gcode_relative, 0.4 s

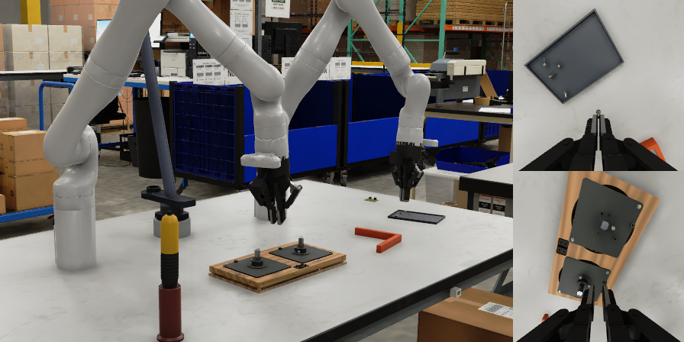R 390 -3 889, -6 18 -98, -94 -33 0, 11. L 368 565 850, 4 -14 -99, 94 -33 9, 2. Camera 1469 -1156 1275, -69 70 -18, 71 71 1

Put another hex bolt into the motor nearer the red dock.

T1 G91 G1 X4.2 Y32.0 Z8.0 A0.7 B7.7 C-26.6 S11.0
T2 G91 G1 X3.9 Y-53.2 Z14.4 A-1.6 B-7.3 C-27.2 S0.0
